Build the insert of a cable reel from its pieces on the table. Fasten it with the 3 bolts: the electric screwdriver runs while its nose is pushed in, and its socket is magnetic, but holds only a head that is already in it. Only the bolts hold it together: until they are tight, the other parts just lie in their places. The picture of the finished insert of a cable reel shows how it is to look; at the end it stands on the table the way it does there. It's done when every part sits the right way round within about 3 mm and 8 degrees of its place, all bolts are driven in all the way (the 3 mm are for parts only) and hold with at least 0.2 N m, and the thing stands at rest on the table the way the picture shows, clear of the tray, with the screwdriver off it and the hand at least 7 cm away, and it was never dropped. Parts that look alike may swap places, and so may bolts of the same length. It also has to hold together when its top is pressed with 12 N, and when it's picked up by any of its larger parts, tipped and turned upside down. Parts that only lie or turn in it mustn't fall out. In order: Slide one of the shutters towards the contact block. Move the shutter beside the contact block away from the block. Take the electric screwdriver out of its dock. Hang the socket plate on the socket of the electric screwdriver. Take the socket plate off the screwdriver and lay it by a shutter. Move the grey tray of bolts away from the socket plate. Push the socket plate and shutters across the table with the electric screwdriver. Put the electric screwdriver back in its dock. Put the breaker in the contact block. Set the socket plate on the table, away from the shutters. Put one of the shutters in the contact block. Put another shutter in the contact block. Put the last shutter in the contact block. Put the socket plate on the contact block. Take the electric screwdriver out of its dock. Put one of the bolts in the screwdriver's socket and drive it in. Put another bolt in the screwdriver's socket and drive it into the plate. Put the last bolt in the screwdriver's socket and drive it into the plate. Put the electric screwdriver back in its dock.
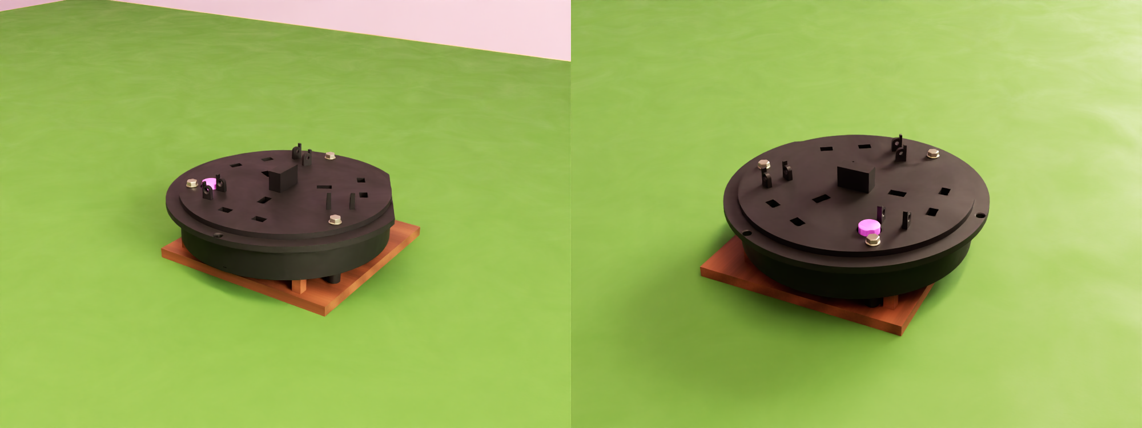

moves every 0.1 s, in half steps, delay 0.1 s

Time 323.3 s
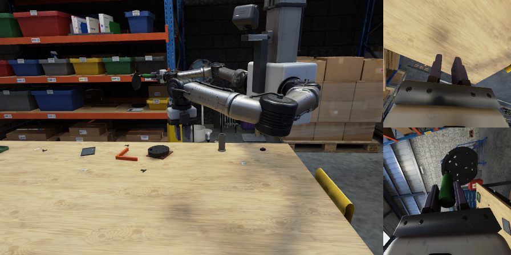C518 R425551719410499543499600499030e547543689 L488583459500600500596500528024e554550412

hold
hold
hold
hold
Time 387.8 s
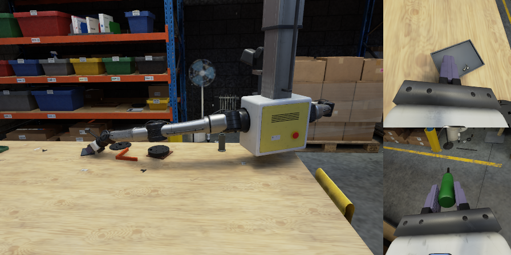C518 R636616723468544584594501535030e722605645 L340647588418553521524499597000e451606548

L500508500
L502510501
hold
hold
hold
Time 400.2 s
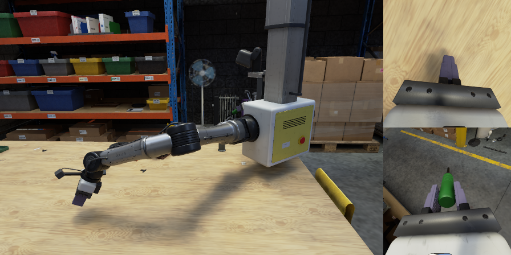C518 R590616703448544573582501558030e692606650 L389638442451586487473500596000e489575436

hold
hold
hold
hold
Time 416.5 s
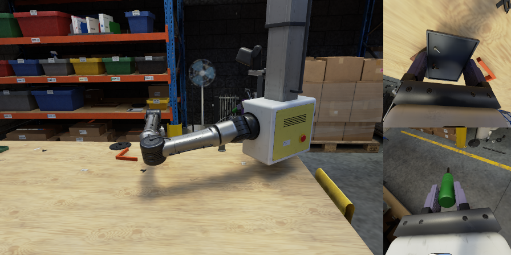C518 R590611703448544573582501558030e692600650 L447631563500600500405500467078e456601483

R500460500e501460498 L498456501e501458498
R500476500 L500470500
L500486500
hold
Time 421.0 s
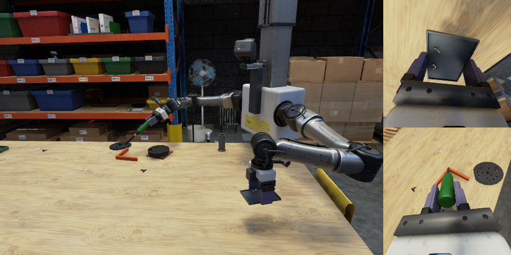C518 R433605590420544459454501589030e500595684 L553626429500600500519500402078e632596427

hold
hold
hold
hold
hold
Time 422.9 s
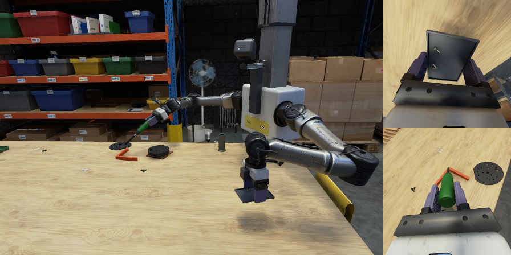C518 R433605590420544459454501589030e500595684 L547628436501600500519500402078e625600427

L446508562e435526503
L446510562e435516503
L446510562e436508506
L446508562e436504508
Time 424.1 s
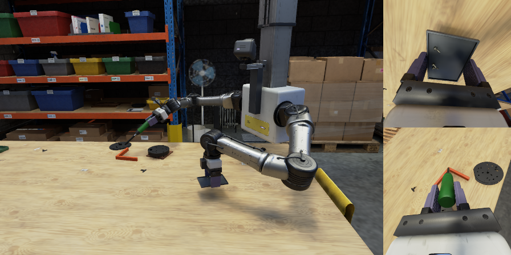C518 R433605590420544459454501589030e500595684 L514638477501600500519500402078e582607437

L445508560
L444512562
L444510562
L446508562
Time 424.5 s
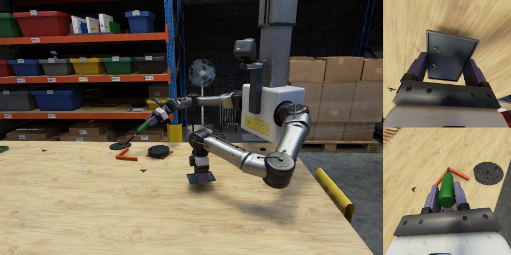C518 R433605590420544459454501589030e500595684 L502641491501600500519500402078e568610446

L450508561
L451510559
L457512551
L464514540
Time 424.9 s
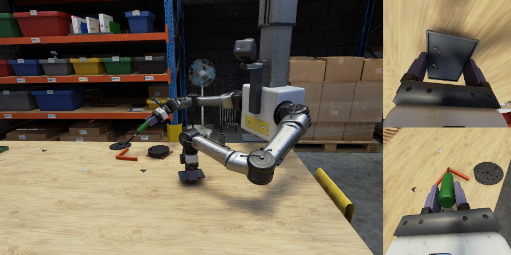C518 R433605590420544459454501589030e500595684 L492645503501600500519500402078e557612456

L476516527
L488520513e491506512
L495520505
L496514501
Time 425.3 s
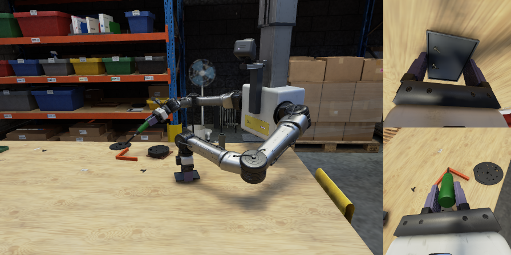C518 R433606590420544459454501589030e500595684 L489650507501600500519500402078e554614459

L496508499
L496502499
hold
L498500499
hold
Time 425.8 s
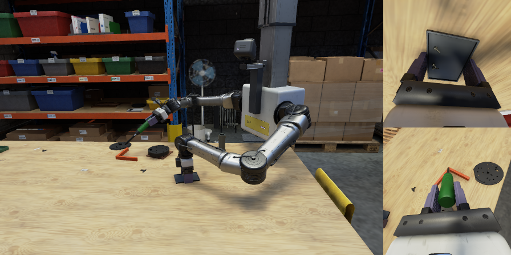C518 R433605590420544459454501589030e500595684 L489651507501600500519500402078e554615460

hold
hold
hold
hold
L498506499500500500516
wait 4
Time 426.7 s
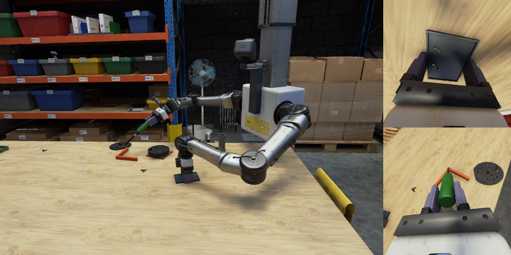C518 R433605590420544459454501589030e500595684 L489651507500600500519500402088e554615460

hold
L499502504
L499498504
L499488502
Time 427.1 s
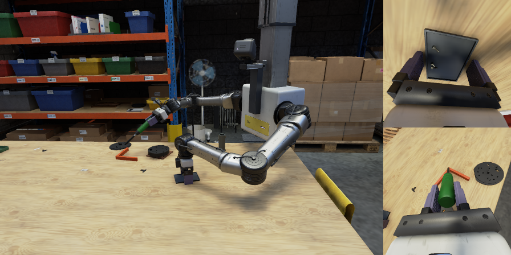C518 R433605590420544459454501589030e500595684 L489651507500600500519500402094e554615460

L499476498
L502460494
L506446491e500466485
L512432485e503442472
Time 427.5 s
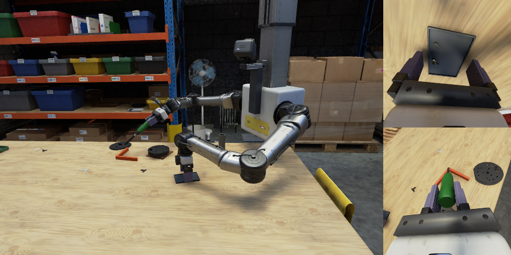C518 R433605590420544459454501589030e500595684 L489645506501600500519500402094e554610458

L519422474e512424464
L523422469e516426463
L520426472e516436471
L515444481e514450479
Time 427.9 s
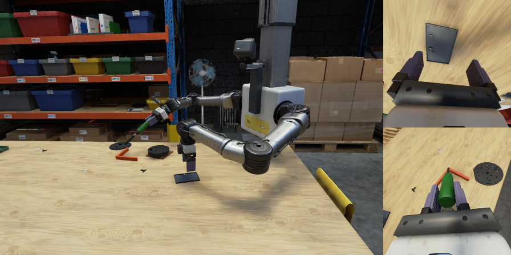C518 R433606590420544459454501589030e500596684 L493629501500600500519500402094e556596451

L509456488
L506480493e506476491
L503490497
hold
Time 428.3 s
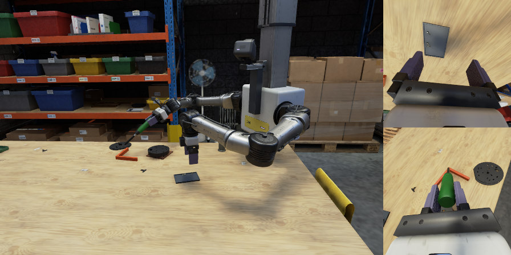C518 R433605590420544459454501589030e500596684 L495622499500600500519500402094e558590449

hold
hold
hold
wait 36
R501502504499502502500
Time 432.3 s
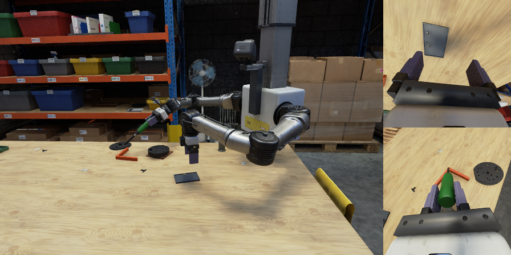C518 R433605590420544459454501589030e500596684 L495622499501600500519500402094e558590449

R502508515499506504500
R505516528498510508500
R508526546497518512500
R513538561496524515500
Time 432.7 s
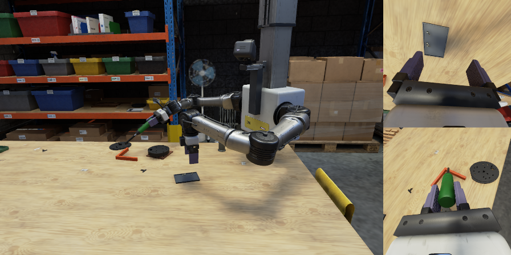C518 R434609596415540465462500592030e503598688 L495622499501600500519500402094e558590449

R517546577495528519500
R518548581495530519500
R515548576495530519500
R510546565495526517500
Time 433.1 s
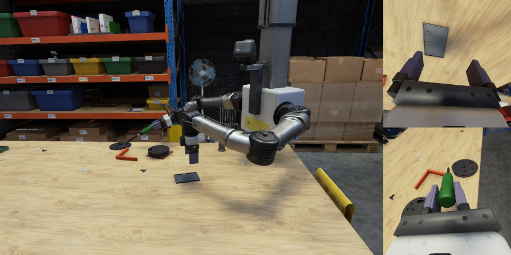C518 R438619612405526483482499598030e512601696 L495622499501600500519500402094e558590449

R507544550496520514500
R505538535498514508500
R503532519499508504500
R500524508
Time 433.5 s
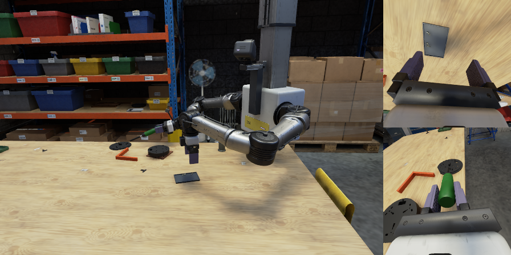C518 R439627620402520493493500600030e515604698 L495622499501600500519500402094e558590449

R498516501
R498508501
hold
R499500502499500502500
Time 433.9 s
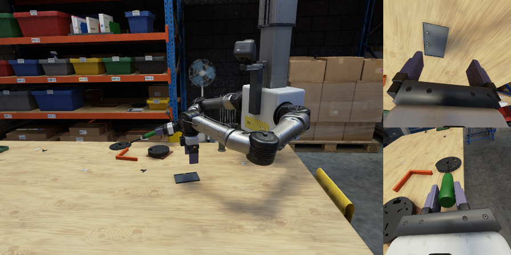C518 R439630621402520493493500600030e515605698 L495622499501600500519500402094e558590449

R500498500
hold
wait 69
R498500499
hold
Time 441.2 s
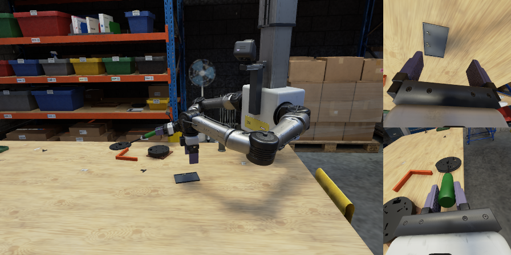C518 R439630621402520493493500600030e515605698 L495622499501600500519500402094e558590449

R498502499
R498504499
R498504499
R498504499
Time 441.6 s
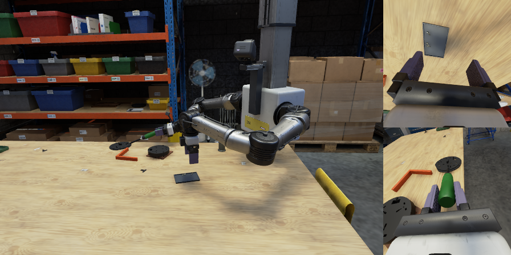C518 R438631620402520493493500600030e515605697 L495622499501600500519500402094e558590449

R500504500
R500504500
R500504500
hold
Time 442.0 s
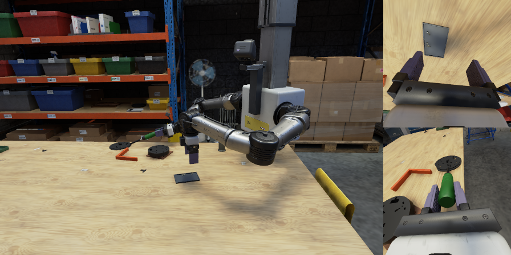C518 R439632620402520493493500600030e515606697 L495622499501600500519500402094e558590449

R500502500
R500504500
R500504500
R498504499
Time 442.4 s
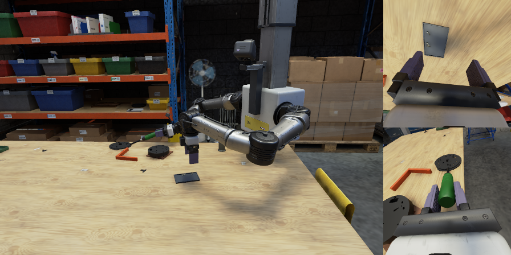C518 R439633620402519493493500600030e515606697 L495622499501600500519500402094e558590449

hold
hold
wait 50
R496502499
R494502498
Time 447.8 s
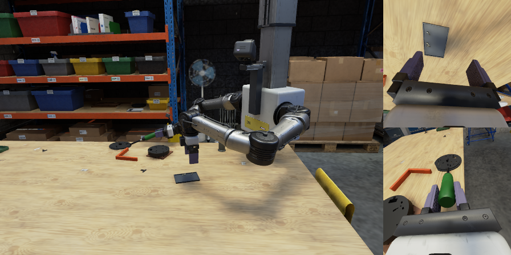C518 R438633620402518493493500600030e514607697 L495622499501600500519500402094e558590449

R490500499
R488500499
R484500498
R484500498
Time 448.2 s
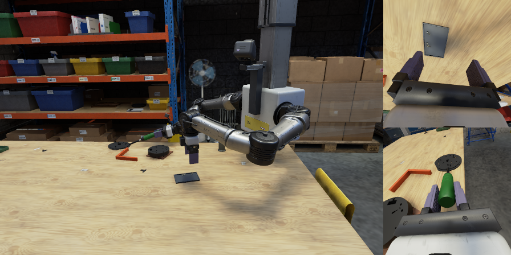C518 R436633620402518493493500600030e514607696 L495622499501600500519500402094e558590449

R484500498
R486500498
R490500499
R492500500
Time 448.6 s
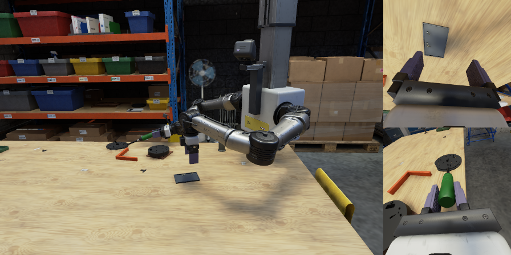C518 R433633620402519493493500600030e513607695 L495622499501600500519500402094e558590449

hold
hold
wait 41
R496500499
R492500498
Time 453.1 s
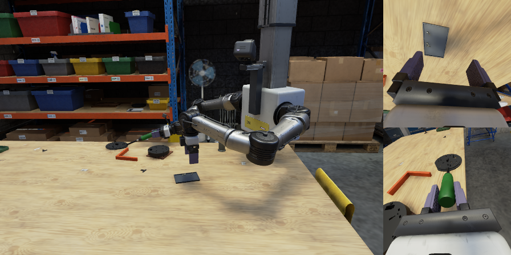C518 R433633620402519493493500600030e513608695 L495622499501600500519500402094e558590449

R486500498
R480500499
R475500500
R475500500
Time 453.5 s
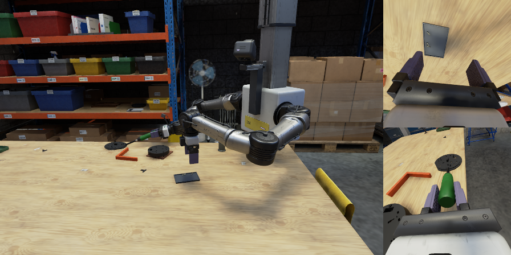C518 R430633619402519493493500600030e511608694 L495622499501600500519500402094e558590449

R476500498
R476500498
R476500496
R480500497
